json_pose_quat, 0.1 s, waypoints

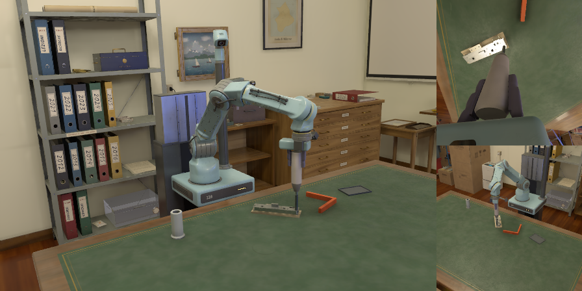R 655 80 207, -1 1 -100, 86 50 0, 37. Base. Camera 1635 -831 608, -84 49 -24, 51 86 -4
{"arm": {"position": [0.655, 0.080, 0.207], "rotation": [0.008, -0.498, -0.867, -0.003], "gripper": 0.037}, "base": [0.000, 0.000, 0.000]}

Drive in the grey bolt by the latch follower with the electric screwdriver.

{"arm": {"position": [0.655, 0.080, 0.203], "rotation": [0.004, -0.503, -0.864, -0.002], "gripper": 0.027}}
